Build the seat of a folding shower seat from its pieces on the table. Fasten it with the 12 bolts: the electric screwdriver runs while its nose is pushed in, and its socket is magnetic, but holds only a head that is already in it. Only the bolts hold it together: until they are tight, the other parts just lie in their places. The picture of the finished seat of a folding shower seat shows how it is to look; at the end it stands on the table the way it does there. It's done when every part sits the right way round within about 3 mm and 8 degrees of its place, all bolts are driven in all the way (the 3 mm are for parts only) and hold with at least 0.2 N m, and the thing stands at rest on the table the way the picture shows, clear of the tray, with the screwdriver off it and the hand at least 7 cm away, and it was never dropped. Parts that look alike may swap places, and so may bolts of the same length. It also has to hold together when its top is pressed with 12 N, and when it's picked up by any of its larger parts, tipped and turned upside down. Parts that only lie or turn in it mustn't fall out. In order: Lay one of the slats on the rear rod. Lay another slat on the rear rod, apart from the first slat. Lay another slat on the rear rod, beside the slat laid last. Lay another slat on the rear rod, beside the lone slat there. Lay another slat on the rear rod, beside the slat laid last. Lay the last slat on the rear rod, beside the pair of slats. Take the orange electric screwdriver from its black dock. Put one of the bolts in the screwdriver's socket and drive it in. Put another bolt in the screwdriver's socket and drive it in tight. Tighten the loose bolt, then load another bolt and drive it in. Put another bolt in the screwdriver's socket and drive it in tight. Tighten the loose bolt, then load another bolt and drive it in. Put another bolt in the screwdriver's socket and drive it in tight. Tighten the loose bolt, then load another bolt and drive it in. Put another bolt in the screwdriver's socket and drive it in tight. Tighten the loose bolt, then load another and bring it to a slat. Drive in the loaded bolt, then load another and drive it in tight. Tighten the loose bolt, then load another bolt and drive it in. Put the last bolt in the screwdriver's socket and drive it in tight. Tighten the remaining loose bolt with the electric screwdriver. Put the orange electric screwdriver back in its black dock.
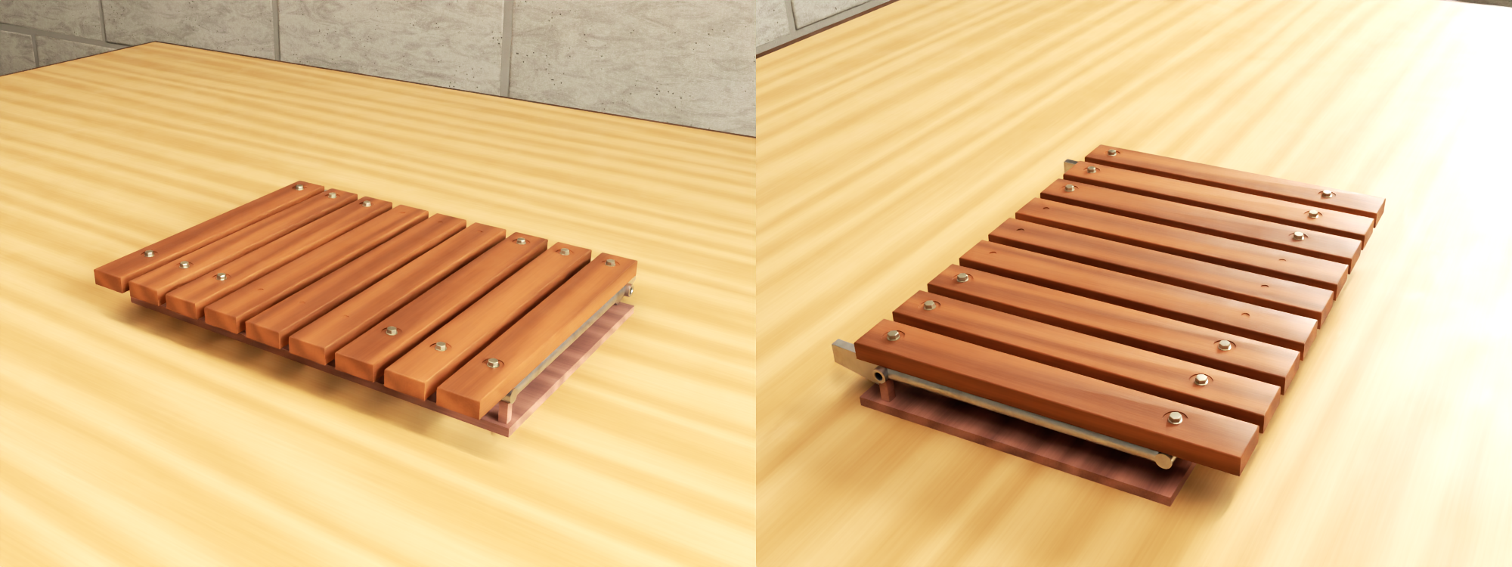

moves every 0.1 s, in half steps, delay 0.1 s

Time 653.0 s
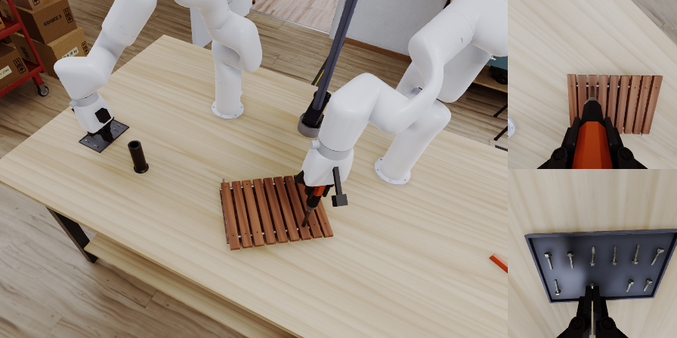C551 R390716455516599493550498586002e463592475 L553666371500600500402500481031e637580432

hold
hold
hold
hold
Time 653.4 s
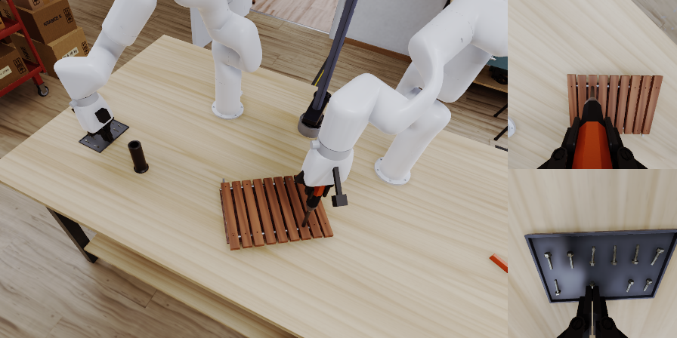C551 R390716455516599493550498586001e463592475 L553666371500600500402500481031e637580432

hold
hold
hold
hold
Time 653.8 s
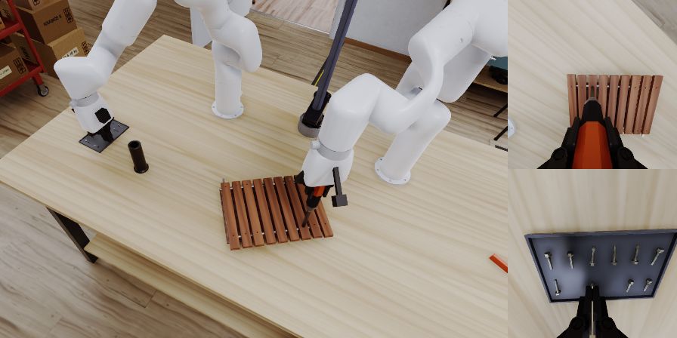C551 R390716455516599493550498586001e463592475 L553667371500600500402500481031e638580432

hold
hold
hold
hold
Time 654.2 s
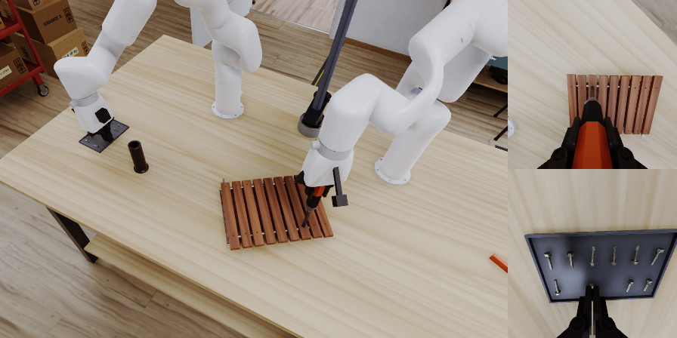C551 R390716455516599493550498586001e463592475 L553667371500600500402500481031e638580432

hold
hold
hold
hold
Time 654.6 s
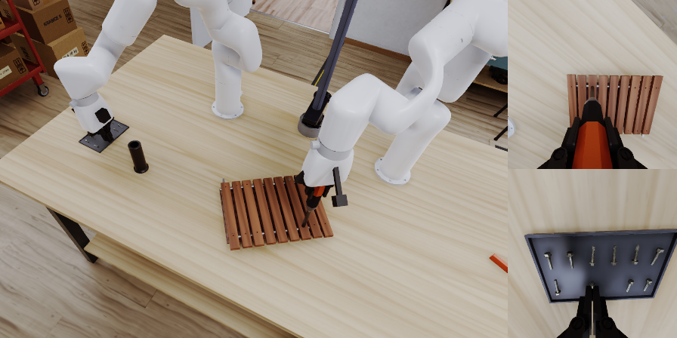C551 R390716455516599493550498586001e463592475 L553667371500600500402500481031e638580432

hold
hold
hold
hold
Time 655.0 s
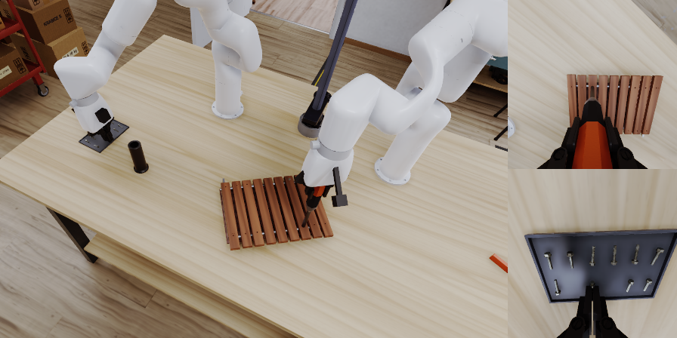C551 R390716455516599493550498586001e463592475 L553667371500600500402500481031e638580432

hold
L502504502
L502490502
L503480509
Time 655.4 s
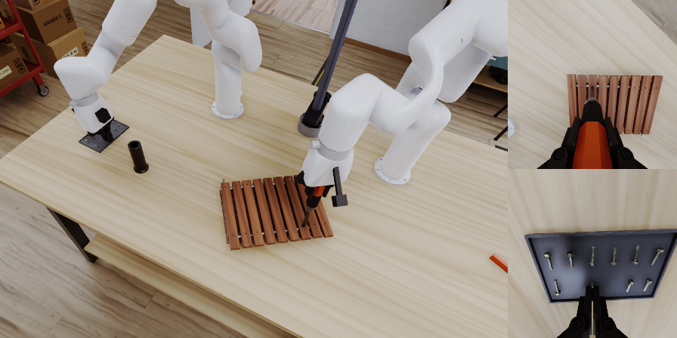C551 R390716455516599493550498586001e463592475 L553666371500600500402500481031e638580432

L501474516500502500500
L494466537502506498500
L487478565502510498500
L483482590500514500500
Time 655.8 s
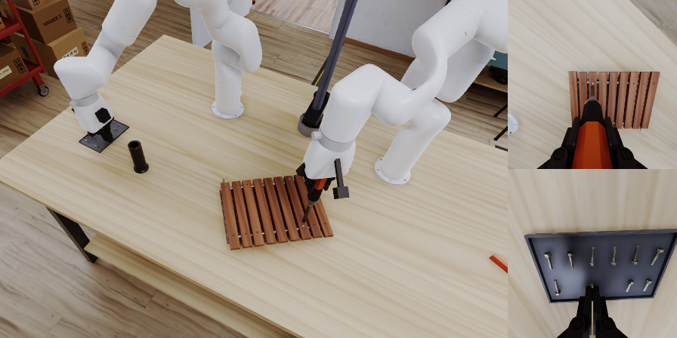C551 R390716455516599493550498586001e463592475 L553661377500600501401500484031e641580435

L483482601498516500500
L485478603500516500500
L485478605500516500500
L486480597500514500500
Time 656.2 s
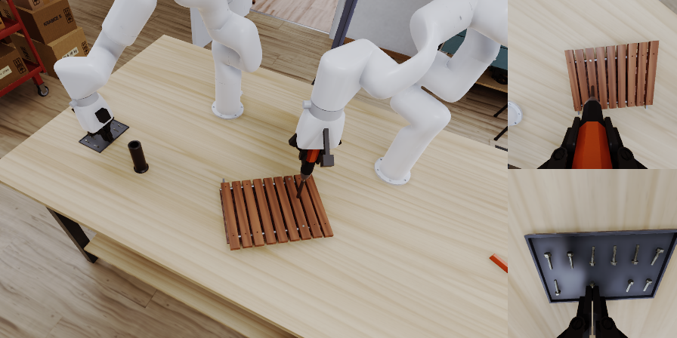C551 R390716455516599493550498586001e463592475 L549658398501600500400501495031e647580440

L487484581502512500500
L491496553502508498500
L495510530
L498514512500502500500
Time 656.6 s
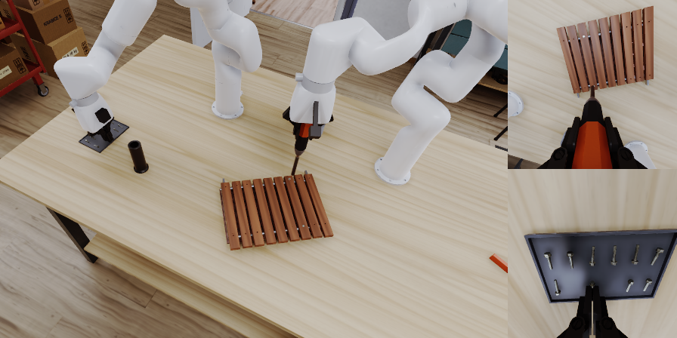C551 R390716455516599493550498586001e463592475 L546656413501600500400501503031e648580441

L500508502
hold
hold
hold
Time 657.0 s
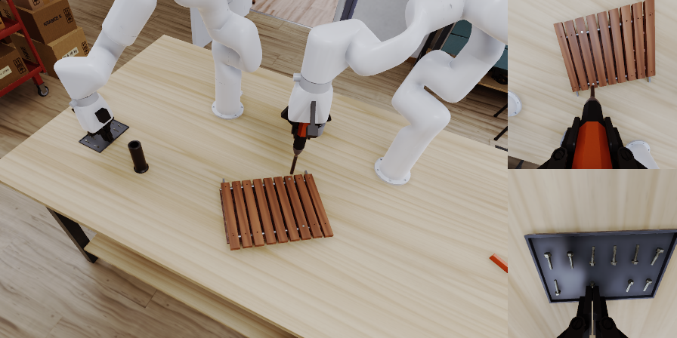C551 R390716455516599493550498586001e463592475 L546658413501600500400501503031e648580441

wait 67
L500502500
L498506500
L500510500
L500510500
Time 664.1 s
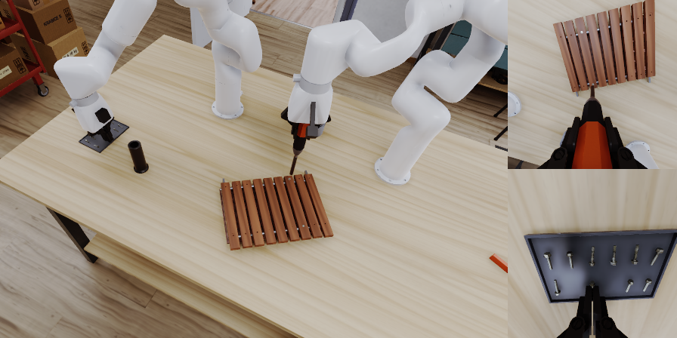C551 R390716455516599493550498586001e463592475 L546658413501600500400501503031e648580441

L500510498
L498508498
L498508500
L498508500
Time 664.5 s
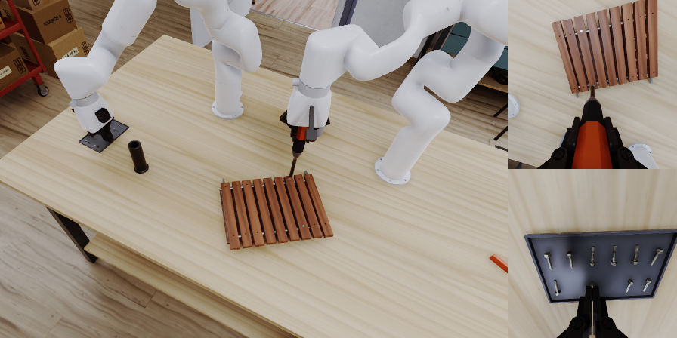C551 R390716455516599493550498586001e463592475 L546661413501600500400501503031e647580440

L500508500
L500508500
L500508500
L500510500
